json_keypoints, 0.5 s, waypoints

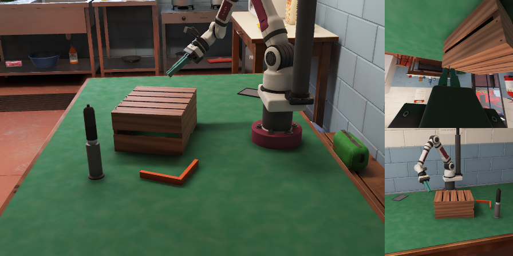R 361 -237 941, 76 26 -60, -31 95 2, 6. Camera 329 1348 1376, -3 -92 -39, -100 4 -2
{"arm": {"points": [269.7, -268.3, 1012.9, 364.6, -249.0, 940.8, 356.5, -224.3, 941.4]}}

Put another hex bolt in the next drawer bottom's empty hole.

{"arm": {"points": [374.2, -249.4, 984.4, 460.1, -177.2, 940.9, 446.1, -163.0, 941.4]}}
